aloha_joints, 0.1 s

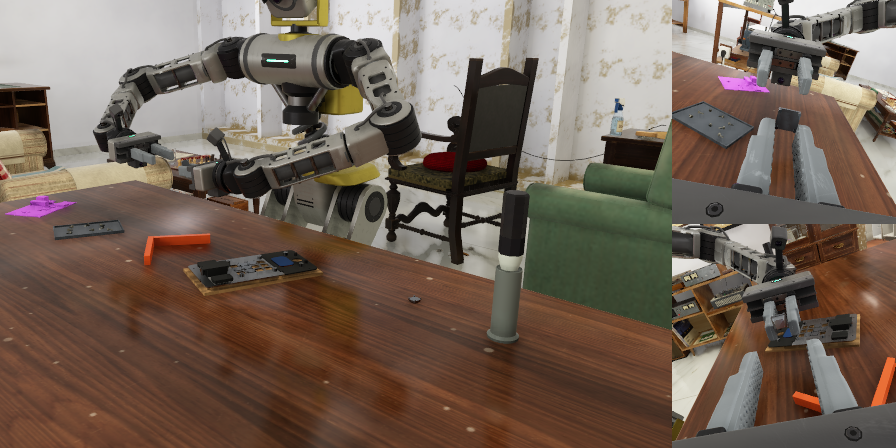R joints 62 58 -89 100 -9 46 -106, 405 -77 939, -1 99 -11, 100 0 -8, 37. L joints 59 50 -90 99 -5 39 -114, 400 22 923, -1 -100 -6, -100 1 5, 16. Torso joints 392. Base. Camera 1199 1130 1194, -73 -63 -28, -66 75 2
[1.032, 0.865, -1.569, 1.731, -0.092, 0.685, -1.988, 0.15, 1.084, 1.008, -1.554, 1.750, -0.155, 0.798, -1.856, 0.34, 0.392, 0.000, 0.000, 0.000]

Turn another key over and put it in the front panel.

[1.138, 0.887, -1.665, 1.709, -0.123, 0.734, -1.787, 0.09, 1.222, 1.080, -1.653, 1.692, -0.295, 0.899, -1.613, 0.42, 0.392, 0.000, 0.000, 0.000]
